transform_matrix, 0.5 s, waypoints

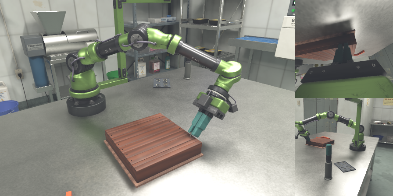R 498 146 62, -6 -63 -77, 99 -13 3, 6. Camera 847 -312 432, -72 56 -41, 62 78 -2
matrix: 0.122 0.991 -0.056 0.498 0.765 -0.129 -0.631 0.146 -0.633 0.034 -0.774 0.062; gripper: 0.006

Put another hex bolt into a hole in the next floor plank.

matrix: 0.124 0.991 -0.052 0.498 0.767 -0.129 -0.629 0.146 -0.630 0.038 -0.776 0.062; gripper: 0.020
